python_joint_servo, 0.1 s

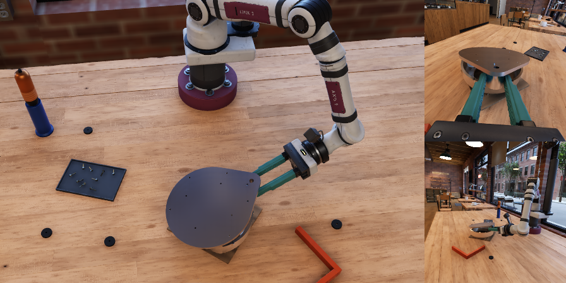R joints -41 65 89 -95 103 -56, 401 61 83, 29 -92 -28, -95 -30 0, 31. Camera 985 -111 954, -64 8 -77, 12 99 0
arm.servo_j([-0.709, 1.134, 1.548, -1.650, 1.789, -0.985])
arm.gripper.move(0.031)

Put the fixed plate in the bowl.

arm.servo_j([-0.717, 1.172, 1.500, -1.632, 1.797, -0.991])
arm.gripper.move(0.000)
